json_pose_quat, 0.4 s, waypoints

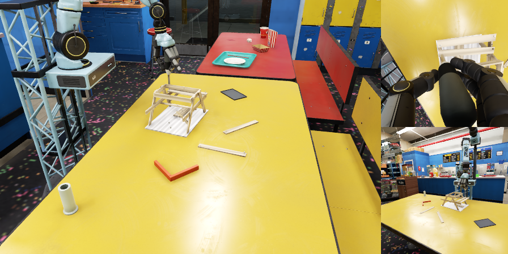R 488 141 245, 11 -3 -99, 90 -42 11, 24, tips 0 -20 175, 30 20 177, 0 27 178, -30 107 171. Base. Camera 826 -1326 729, -12 86 -49, 99 14 -1
{"arm": {"position": [0.488, 0.141, 0.245], "rotation": [0.040, 0.842, 0.536, 0.039], "gripper": 0.024, "thumb": [0.000, -0.020, 0.175], "index": [0.030, 0.020, 0.177], "middle": [0.000, 0.027, 0.178], "ring": [-0.030, 0.107, 0.171]}, "base": [0.000, 0.000, 0.000]}

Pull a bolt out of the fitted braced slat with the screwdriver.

{"arm": {"position": [0.488, 0.138, 0.246], "rotation": [0.044, 0.842, 0.535, 0.042], "gripper": 0.009, "thumb": [0.000, 0.001, 0.167], "index": [0.030, -0.002, 0.167], "middle": [0.000, 0.004, 0.169], "ring": [-0.030, 0.108, 0.171]}}
